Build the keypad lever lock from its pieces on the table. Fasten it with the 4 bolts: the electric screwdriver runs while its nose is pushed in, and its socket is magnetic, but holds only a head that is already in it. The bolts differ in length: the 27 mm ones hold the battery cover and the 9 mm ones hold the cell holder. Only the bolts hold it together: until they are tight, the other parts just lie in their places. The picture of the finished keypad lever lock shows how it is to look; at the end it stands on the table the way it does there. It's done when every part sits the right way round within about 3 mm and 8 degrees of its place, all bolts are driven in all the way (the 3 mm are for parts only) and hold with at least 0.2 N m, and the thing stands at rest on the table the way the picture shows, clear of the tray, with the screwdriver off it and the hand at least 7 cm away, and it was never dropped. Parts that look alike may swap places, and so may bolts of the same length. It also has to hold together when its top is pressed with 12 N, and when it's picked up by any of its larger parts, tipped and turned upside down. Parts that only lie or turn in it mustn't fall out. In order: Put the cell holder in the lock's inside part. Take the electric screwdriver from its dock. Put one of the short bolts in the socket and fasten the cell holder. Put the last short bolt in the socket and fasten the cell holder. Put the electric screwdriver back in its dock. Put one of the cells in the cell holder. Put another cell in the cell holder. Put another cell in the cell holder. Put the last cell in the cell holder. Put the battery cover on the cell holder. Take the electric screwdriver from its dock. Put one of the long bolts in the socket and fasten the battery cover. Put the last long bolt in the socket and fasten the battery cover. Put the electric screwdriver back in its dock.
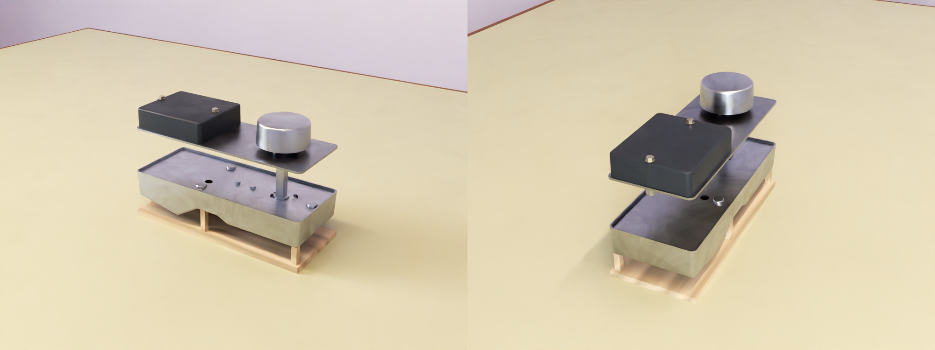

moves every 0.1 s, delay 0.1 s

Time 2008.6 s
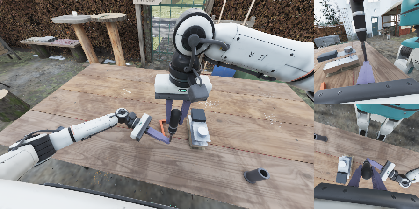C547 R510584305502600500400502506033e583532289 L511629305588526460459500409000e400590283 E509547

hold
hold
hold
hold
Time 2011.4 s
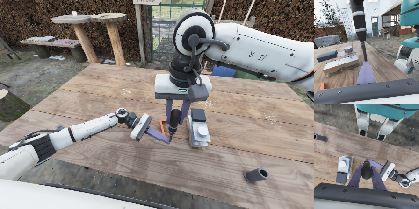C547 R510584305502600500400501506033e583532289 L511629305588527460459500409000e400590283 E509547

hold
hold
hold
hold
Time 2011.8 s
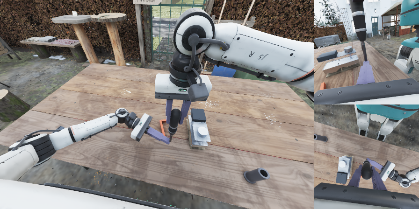C547 R510584305502600500400502506033e583532289 L511629305588527460459500409000e400590283 E509547

hold
hold
hold
hold
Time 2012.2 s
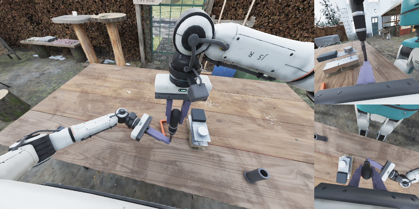C547 R510584305502600500400502506033e583532289 L511629305588527460459500409000e400590283 E509547

hold
hold
hold
hold
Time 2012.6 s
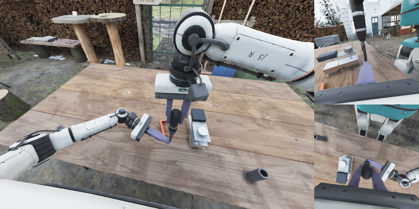C547 R510584305501600500400501506033e583533289 L511629305588527461459500409000e399590283 E509547

hold
hold
hold
hold
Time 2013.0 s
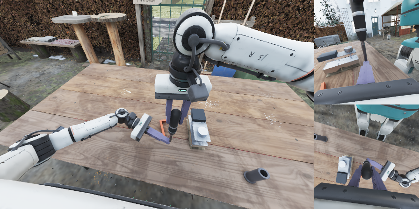C547 R510584305501600500400501506033e583532289 L511629305588526461459500409000e399590283 E509547

hold
hold
hold
hold
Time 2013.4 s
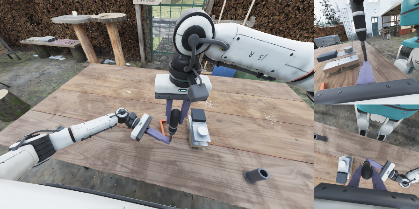C547 R510584305502600500400502506033e583532289 L511629305588527460459500409000e400590283 E509547

hold
hold
hold
hold
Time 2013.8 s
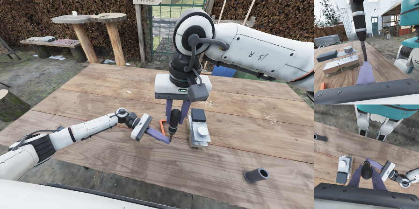C547 R510584305502600500400502506033e583532289 L511629305588527460459500409000e400590283 E509547

hold
hold
hold
hold
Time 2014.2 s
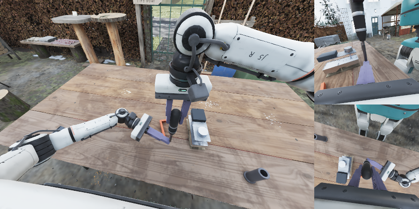C547 R510584305501600500400501506033e583533289 L511629305588527460459500409000e399590283 E509547

hold
hold
hold
hold
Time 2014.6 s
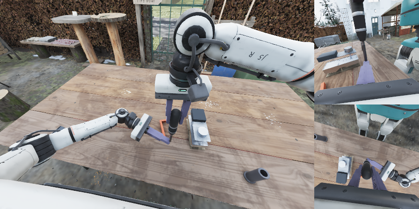C547 R510584305501600500400501506033e583532289 L511629305588526460459500409000e400590283 E509547

hold
hold
hold
hold
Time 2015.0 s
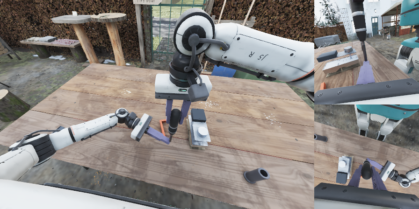C547 R510584305501600500400501506033e583532289 L511629305588527460459500409000e400590283 E509547

hold
hold
hold
hold
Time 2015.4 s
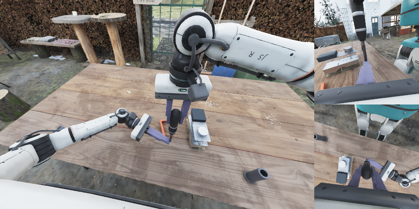C547 R510584305501600500400501506033e583532289 L511629305588527460459500409000e399590283 E509547

hold
hold
hold
hold
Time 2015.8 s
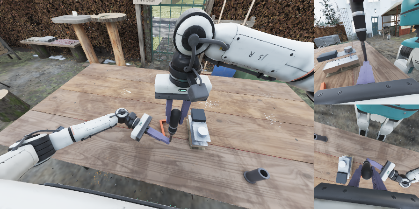C547 R510584305501600500400501506033e583532289 L511629305588527460459500409000e399590283 E509547

hold
hold
hold
hold
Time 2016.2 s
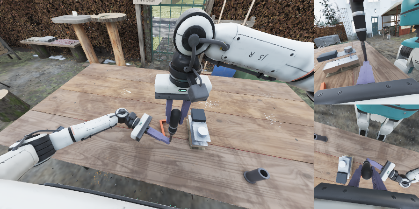C547 R510584305502600500400502506033e583532289 L511629305588527460459500409000e400590283 E509547

hold
hold
hold
hold
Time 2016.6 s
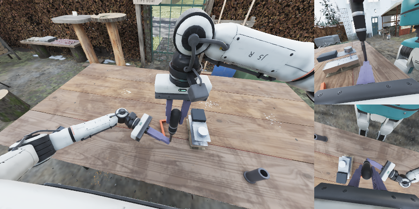C547 R510584305501600500400501506033e583532289 L511629305588527460459500409000e400590283 E509547

hold
hold
hold
hold
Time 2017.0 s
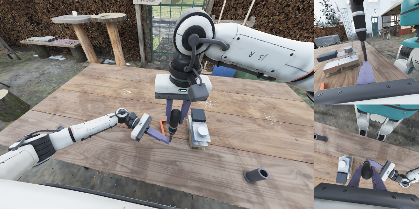C547 R510584305501600500400501506033e583532289 L511629305588527460459500409000e400590283 E509547

hold
hold
hold
hold
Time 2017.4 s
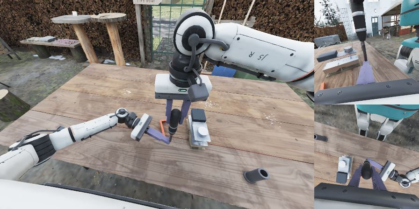C547 R510584305502600500400502506033e583532289 L511629305588527460459500409000e400590283 E509547

hold
hold
hold
hold
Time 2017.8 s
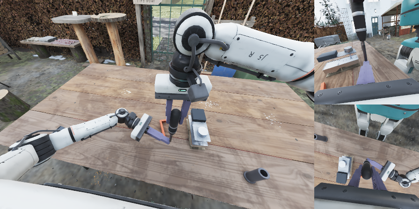C547 R510584305502600500400502506033e583532289 L511629305588527460459500409000e400590283 E509547

hold
hold
hold
hold
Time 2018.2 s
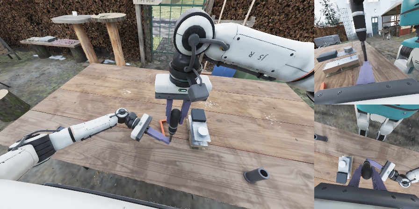C547 R510584305502600500400502506033e583532289 L511629305588527460459500409000e399590283 E509547

hold
hold
hold
hold
